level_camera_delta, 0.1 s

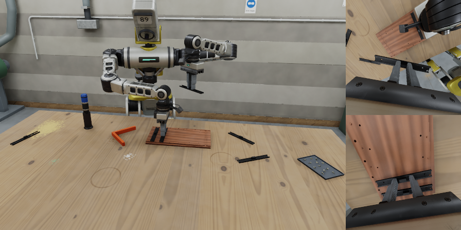R -44 594 1136, -1 100 1, -13 1 -99, 32. L 91 368 1180, 0 100 0, -65 0 76, 17. Base. Camera 623, 0 40 91, 100 -1 0

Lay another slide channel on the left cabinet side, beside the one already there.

R495486501500503500503 L500500500500500500483 B500500500
